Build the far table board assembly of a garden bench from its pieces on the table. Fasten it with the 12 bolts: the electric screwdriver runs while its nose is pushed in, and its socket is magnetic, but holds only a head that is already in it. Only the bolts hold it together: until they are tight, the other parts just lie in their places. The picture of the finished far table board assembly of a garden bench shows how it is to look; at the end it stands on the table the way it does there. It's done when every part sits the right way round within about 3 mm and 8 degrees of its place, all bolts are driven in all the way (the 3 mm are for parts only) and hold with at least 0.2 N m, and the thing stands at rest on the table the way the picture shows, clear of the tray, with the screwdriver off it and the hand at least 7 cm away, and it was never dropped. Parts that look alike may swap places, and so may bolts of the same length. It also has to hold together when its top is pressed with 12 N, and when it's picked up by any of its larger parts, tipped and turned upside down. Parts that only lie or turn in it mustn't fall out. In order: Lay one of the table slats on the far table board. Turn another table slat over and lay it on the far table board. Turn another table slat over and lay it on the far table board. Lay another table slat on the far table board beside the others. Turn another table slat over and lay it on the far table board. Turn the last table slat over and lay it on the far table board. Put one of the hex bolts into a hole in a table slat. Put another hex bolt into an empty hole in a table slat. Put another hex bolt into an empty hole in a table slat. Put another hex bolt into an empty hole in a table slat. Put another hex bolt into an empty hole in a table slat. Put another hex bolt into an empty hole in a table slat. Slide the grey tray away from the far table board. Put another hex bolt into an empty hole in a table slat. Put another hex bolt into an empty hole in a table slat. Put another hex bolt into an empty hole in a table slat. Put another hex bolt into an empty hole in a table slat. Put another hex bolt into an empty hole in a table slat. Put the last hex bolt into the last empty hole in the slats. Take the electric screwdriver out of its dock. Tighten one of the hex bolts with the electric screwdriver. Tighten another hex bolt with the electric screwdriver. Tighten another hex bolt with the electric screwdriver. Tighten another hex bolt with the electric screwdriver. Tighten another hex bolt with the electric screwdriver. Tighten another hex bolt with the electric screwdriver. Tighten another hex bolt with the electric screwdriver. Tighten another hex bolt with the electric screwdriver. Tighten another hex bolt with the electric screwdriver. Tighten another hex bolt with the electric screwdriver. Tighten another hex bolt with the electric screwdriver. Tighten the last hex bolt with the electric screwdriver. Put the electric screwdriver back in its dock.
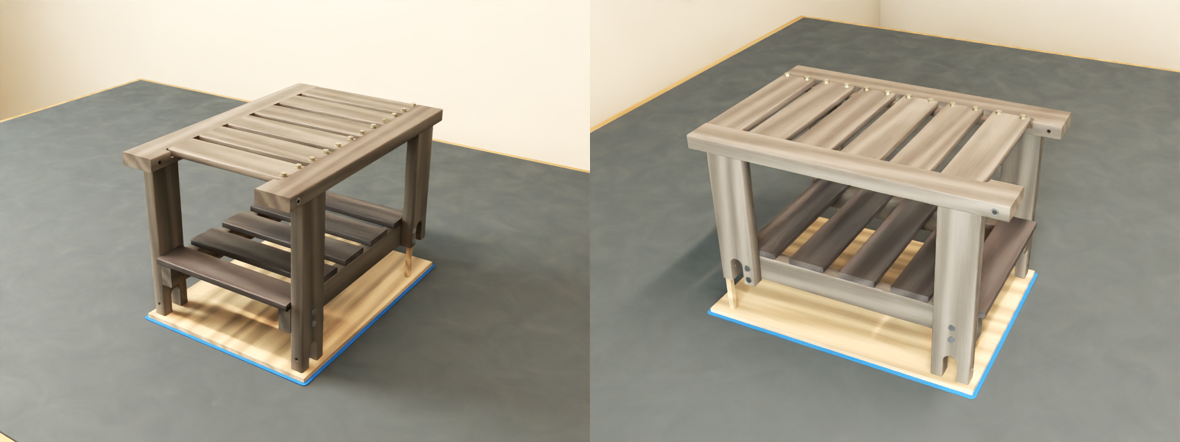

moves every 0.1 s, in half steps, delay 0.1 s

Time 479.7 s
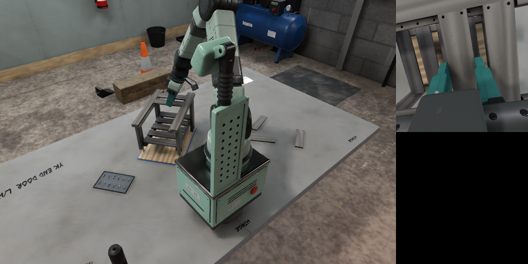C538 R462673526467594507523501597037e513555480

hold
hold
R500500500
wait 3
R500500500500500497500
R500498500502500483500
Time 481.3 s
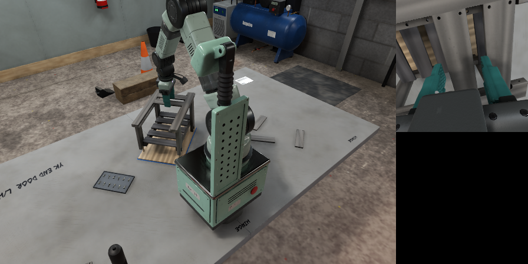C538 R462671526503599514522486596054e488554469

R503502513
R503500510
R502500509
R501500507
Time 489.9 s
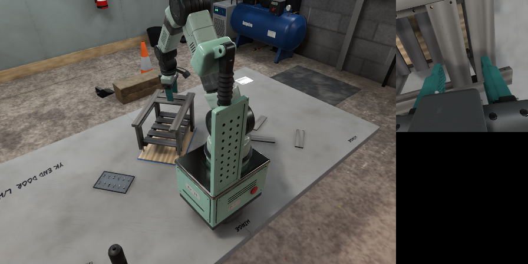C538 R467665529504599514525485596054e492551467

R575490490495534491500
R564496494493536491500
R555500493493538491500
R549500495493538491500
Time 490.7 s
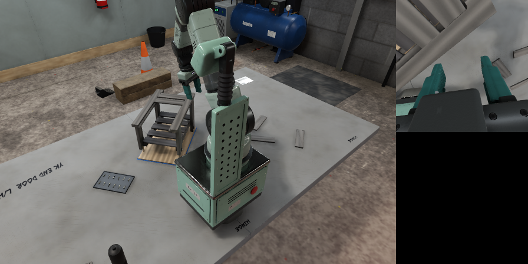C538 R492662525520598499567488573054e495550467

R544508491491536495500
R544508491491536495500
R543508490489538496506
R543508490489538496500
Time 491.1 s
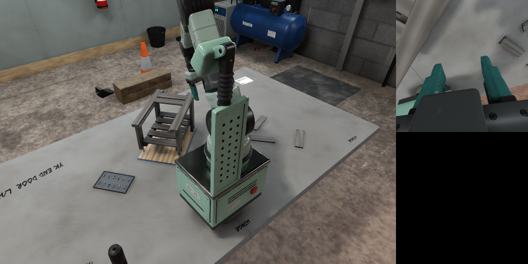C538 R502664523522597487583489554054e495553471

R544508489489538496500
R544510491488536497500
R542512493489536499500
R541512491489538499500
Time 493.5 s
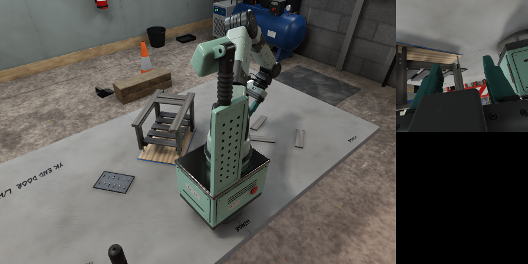C538 R548681516446575462554496416060e537579501

R532522503499536511500
R530526502499536511500
R531528501499538511500
R531526501499538511500
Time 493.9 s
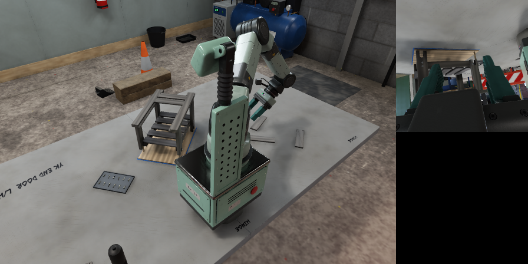C538 R555686516431569477530498405060e548586502

R534528501500536510500
R536530505501538512500
R539536505501536512500
R542546503503534510500
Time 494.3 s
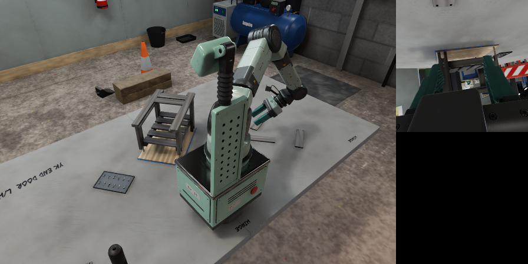C538 R562692517422563497503499400060e559592500

R543554500503530508500
R537554499502520506500
R527548499501512504500
R516538498
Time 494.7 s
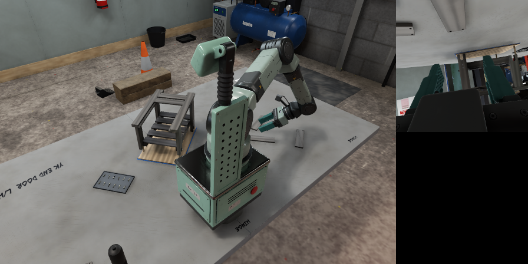C538 R570702517420558514483500401060e571603497

R509526498
R503514500
hold
hold
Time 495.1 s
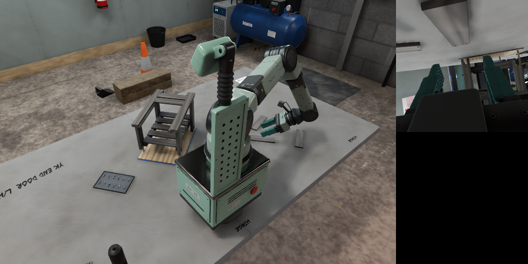C538 R572708517419557516481500402060e574608497

R499500498
hold
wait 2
R500504500
R502518499
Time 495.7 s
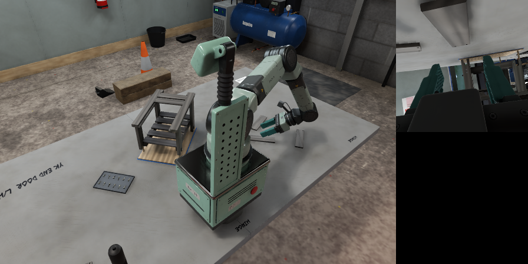C538 R572708517420557516481500402060e574608497

R503534500502500499490
R503544500
R503540500
R502534499
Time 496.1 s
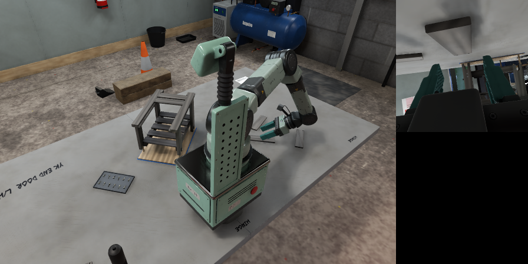C538 R573714517420557516481500402059e575613497

R502524499
hold
R500504500499502498460
R500500500500502500460
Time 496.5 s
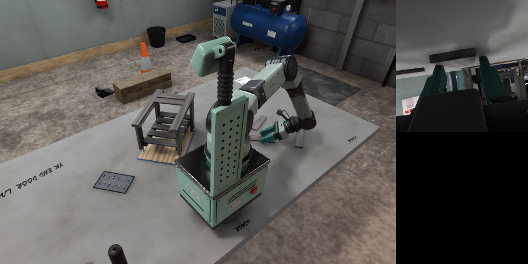C538 R573719517420557516481500402050e577618497

R500500500500500500462
hold
hold
hold
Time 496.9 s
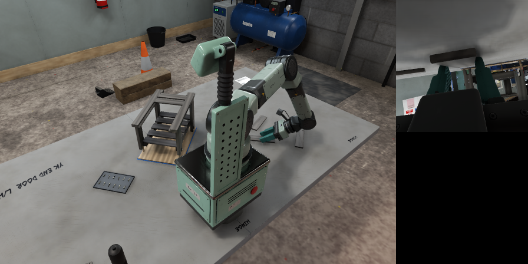C538 R573719517420558516480500402037e577618497

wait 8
Re522488480
hold
hold
hold
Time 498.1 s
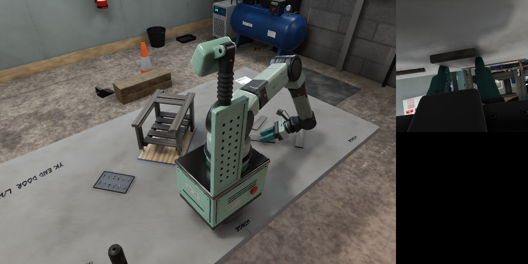C538 R573719517420558516480500402037e579616494

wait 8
R500494500499500496500
R498482501497500490500
R498472501495500481500
R497468500495500474500
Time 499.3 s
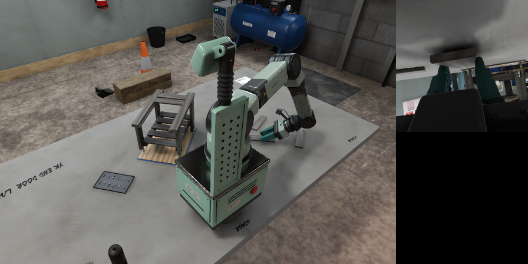C538 R573718517422560516480500402037e578613495

R493468501494500466500
R488468504492500463500
R482470506492500463500
R473472508492498463500
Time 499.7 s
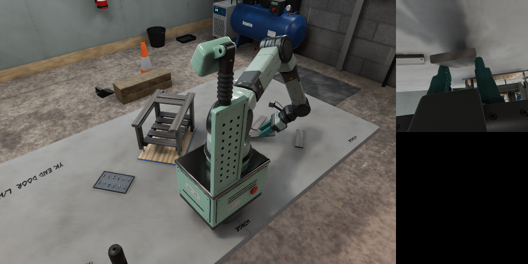C538 R571711517438577513480501402037e567597498

R467476510492498463500
R463480511492500463500
R461484512492500463500
R460484513491500462500
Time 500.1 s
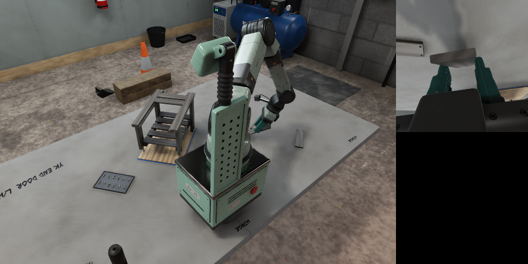C538 R565706519460591509480501402037e549583500

R458484515492500461500
R460488513492500461500
R458490515492500463500
R458492515491500462500
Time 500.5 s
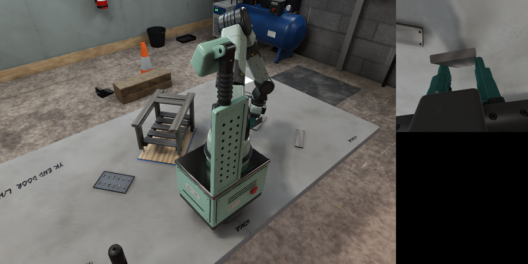C538 R557703522486599503480500402037e527576500

R460494513492500461500
R460496513493500462500
R463496514493500462500
R464496513491500462500
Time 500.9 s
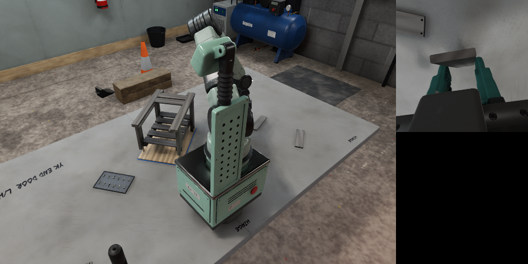C538 R548702525513599497480500402037e499579499

R467498510491500462500
R473500508492500463500
R482504506494500466500
R488506504495498471500
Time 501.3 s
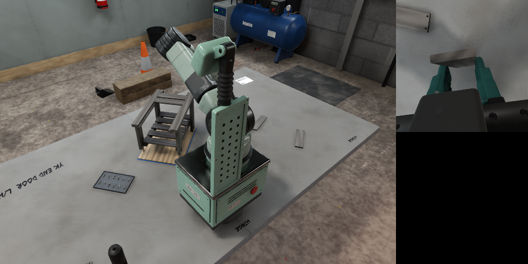C538 R542702527539592492480500402037e471594494

R493506501496500478500
R494504502497500482500
R498504501497500487500
R498502501
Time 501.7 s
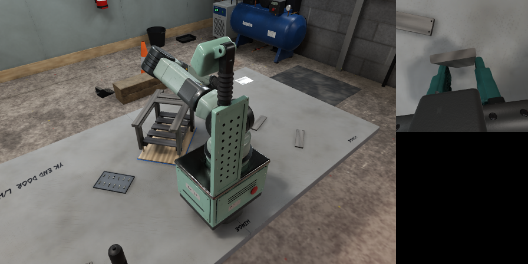C538 R540703528555583489480500402037e459607489

hold
hold
hold
hold
hold
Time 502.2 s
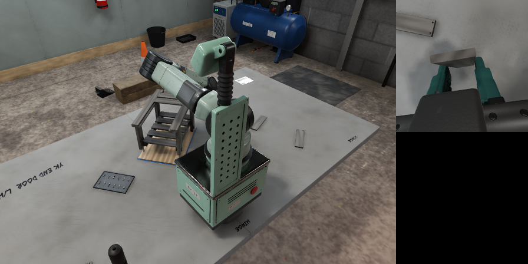C538 R539703528557582489481500402037e457609488

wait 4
R500502500
R500506500
R500510500
R500510500
R500508500
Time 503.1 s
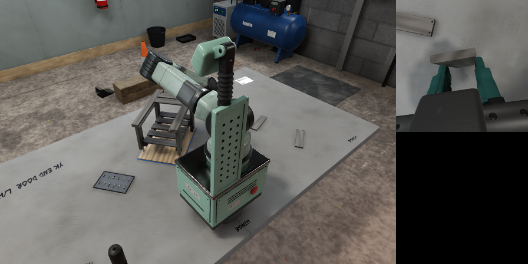C538 R539704528557581489481500402037e457610488

R500506500
R500504500
R500500500
hold
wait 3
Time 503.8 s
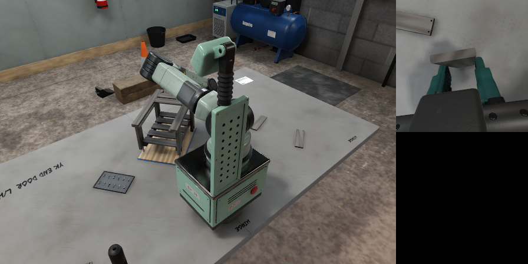C538 R539705528557582489481500402037e457611488

hold
R500500500500500500531
hold
hold
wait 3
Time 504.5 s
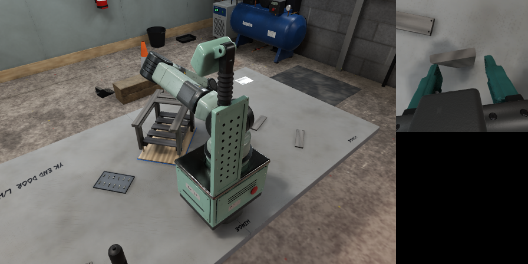C538 R539705528557582489481500402068e457611488

R500500500500500503500
R500498500502500509500
R500496500503500518500
R500494500505500526500
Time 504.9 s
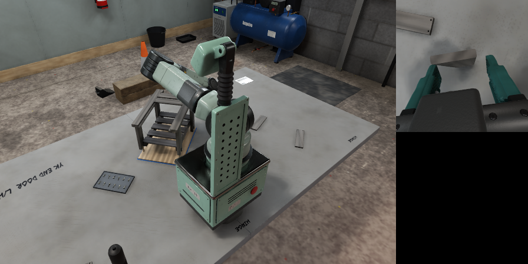C538 R540705528555583489481500402068e459609489

R502492499507500532500
R502490499507500535500
R501490502507500538500
R500492500507500538500
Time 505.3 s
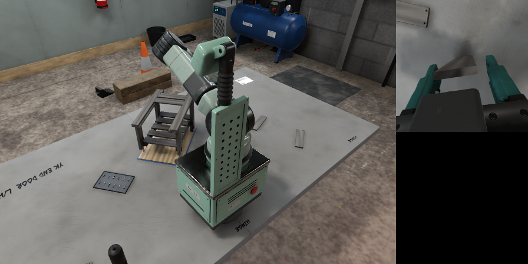C538 R540703528536593493481500402068e473592494

R500492500509500538500
R502492499508500537500
R503492500507500538500
R502494499507500538500
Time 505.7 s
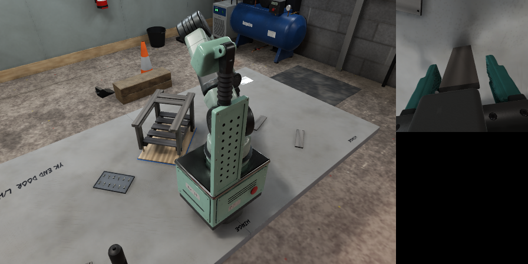C538 R540702528510599498481500402068e496578498

R502496499507500538500
R502498499507500538500
R502498499508502539500
R500498500508502539500
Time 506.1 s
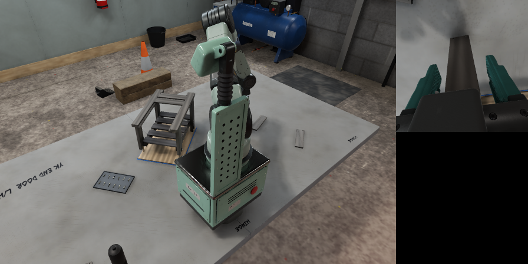C538 R540701527483599503481500402068e517574499

R500500500508500539500
R502502499508500537500
R502502499508500537500
R503502500508500537500
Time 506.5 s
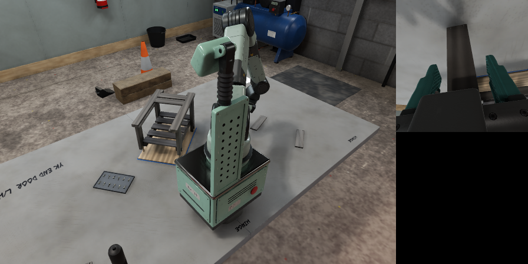C538 R540701527457590509480500402068e534576499

R502504499507500538500
R502506499508500539500
R500506500508500537500
R502506499508500537500
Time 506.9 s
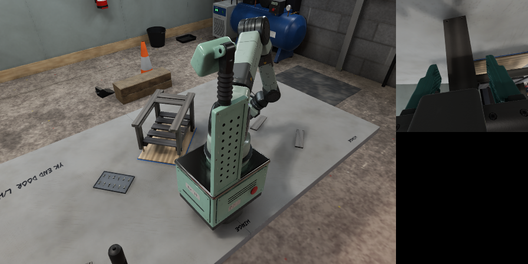C538 R540701527435575513481500402068e549584500

R500506500507500538500
R501506502508500537500
R501508502507500535500
R500506500505502529500
